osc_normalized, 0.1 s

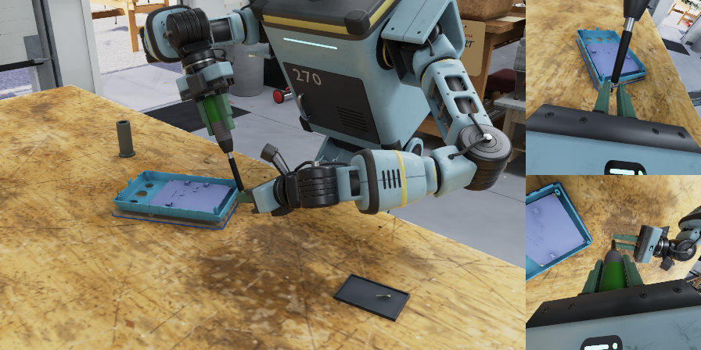R 517 61 226, 1 43 -90, -37 84 40, 34. L 517 134 92, 0 -91 -42, -100 0 0, 13. Base. Camera 1156 832 597, -63 -64 -44, -71 71 -1

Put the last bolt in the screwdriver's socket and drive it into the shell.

[0.001, -0.026, 0.044, 0.000, 0.000, 0.000, 0.57, 0.000, 0.070, 0.025, 0.010, 0.049, 0.028, 0.76, 0.000, 0.000, 0.000]
